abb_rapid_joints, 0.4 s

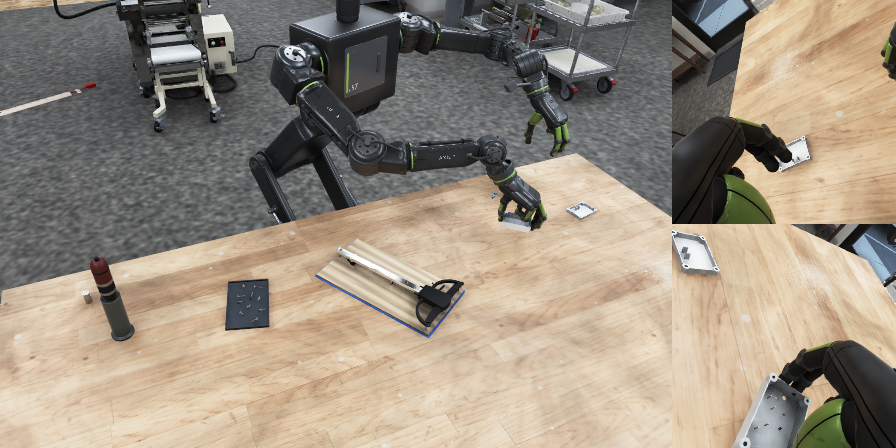R joints 66 3 -66 59 44 -61 25, 626 56 61, 0 0 -100, 89 46 0, 63, tips 15 6 125, 23 84 126, 7 84 125, -10 42 56, -22 42 51. L joints 73 56 -67 106 56 -76 48, 542 261 171, 0 0 -100, -100 0 0, 65, tips 16 -7 125, 24 -87 126, 6 -86 125, -10 -40 66, -21 -39 59. Torso joints 364. Base. Camera 1116 -1031 907, -58 53 -62, 67 74 1
T_ROB_R: MoveAbsJ [66.3,3.3,-66.4,59.2,43.5,-60.7,25.2], vmax, fine, tool0;
T_ROB_R: g_MoveTo 62.7;
T_ROB_R: Set_thumb [15.4,6.4,124.6];
T_ROB_R: Set_index [23.5,84.2,125.5];
T_ROB_R: Set_middle [6.5,84.0,125.4];
T_ROB_R: Set_ring [-10.0,42.4,56.1];
T_ROB_R: Set_little [-21.5,41.6,51.3];
T_ROB_L: MoveAbsJ [73.4,56.3,-67.2,106.1,56.3,-75.6,48.3], vmax, fine, tool0;
T_ROB_L: g_MoveTo 64.8;
T_ROB_L: Set_thumb [15.5,-6.6,124.5];
T_ROB_L: Set_index [24.1,-86.7,125.6];
T_ROB_L: Set_middle [6.5,-86.2,125.2];
T_ROB_L: Set_ring [-10.0,-40.3,65.8];
T_ROB_L: Set_little [-21.3,-39.1,59.4];
Set_torso [363.7];
Set_base [0.0,0.0,0.0];

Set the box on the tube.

T_ROB_R: MoveAbsJ [62.0,17.7,-64.3,78.4,42.5,-66.7,30.2], vmax, fine, tool0;
T_ROB_R: g_MoveTo 47.8;
T_ROB_R: Set_thumb [15.5,24.2,123.6];
T_ROB_R: Set_index [23.5,75.8,125.4];
T_ROB_R: Set_middle [6.1,74.4,124.3];
T_ROB_R: Set_ring [-10.1,42.7,55.7];
T_ROB_R: Set_little [-20.7,40.9,51.3];
T_ROB_L: MoveAbsJ [73.4,56.3,-67.2,106.1,56.3,-75.5,48.3], vmax, fine, tool0;
T_ROB_L: Set_thumb [15.6,-6.7,124.5];
T_ROB_L: Set_index [24.1,-87.5,125.5];
T_ROB_L: Set_middle [6.5,-86.3,125.2];
T_ROB_L: Set_ring [-10.0,-40.2,66.3];
T_ROB_L: Set_little [-21.1,-39.0,59.4];
